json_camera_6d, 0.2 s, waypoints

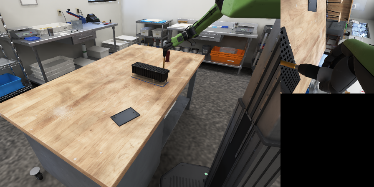R 184 -336 1141, -72 17 67, -55 46 -70, 26, tips 14 25 124, 24 66 125, 6 65 125, -10 43 55. Base. Camera 606, 0 -84 -54
{"arm": {"position": [0.184, -0.336, 1.141], "rotation": [0.432, 0.870, 0.237, -0.546, 0.462, -0.699], "gripper": 0.026, "thumb": [0.014, 0.025, 0.124], "index": [0.024, 0.066, 0.125], "middle": [0.006, 0.065, 0.125], "ring": [-0.010, 0.043, 0.055]}, "base": [0.000, 0.000, 0.000]}

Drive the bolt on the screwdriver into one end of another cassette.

{"arm": {"position": [0.185, -0.333, 1.143], "rotation": [0.439, 0.868, 0.232, -0.551, 0.464, -0.694], "gripper": 0.011, "thumb": [0.019, 0.060, 0.110], "index": [0.022, 0.048, 0.119], "middle": [0.005, 0.050, 0.119], "ring": [-0.010, 0.043, 0.055]}, "base": [0.000, 0.000, -0.001]}
